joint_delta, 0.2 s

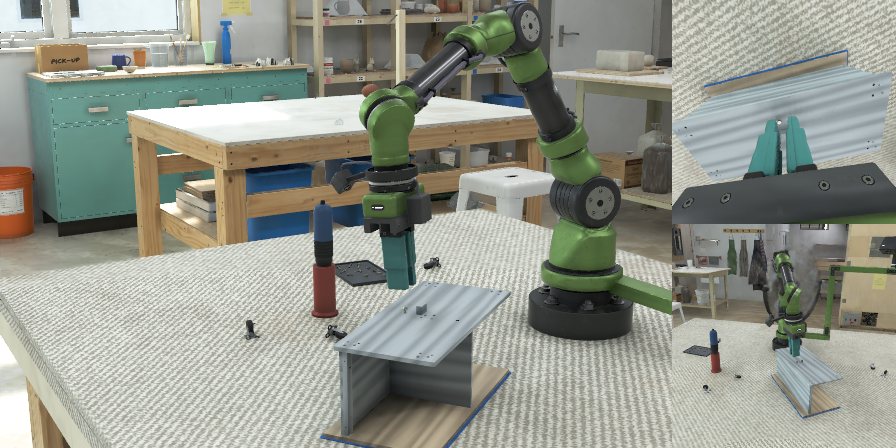R joints 10 24 27 92 -29 80 -127, 416 99 170, -6 7 -100, -85 -52 1, 12. Camera 1087 1149 540, -46 -85 -23, -88 48 -2

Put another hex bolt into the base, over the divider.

R516482485509516578527500
